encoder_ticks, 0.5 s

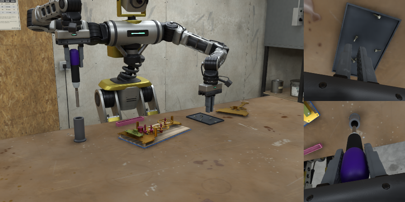R joints 121 65 -110 84 -77 101 18, 448 -415 293, -2 1 -100, 0 -100 -1, 34. L joints 65 38 -77 89 -109 87 63, 475 180 47, 0 -1 -100, 22 -98 1, 11. Torso joints 386. Base. Camera 1567 -702 450, -85 46 -25, 47 88 -1
3426,2788,796,3001,1168,3193,2248,34,2787,2478,1169,3065,805,3033,2762,11,386,0,0,2048

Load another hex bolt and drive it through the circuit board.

3427,2788,797,3001,1168,3195,2249,0,2782,2476,1156,3057,796,3018,2691,11,386,0,0,2048
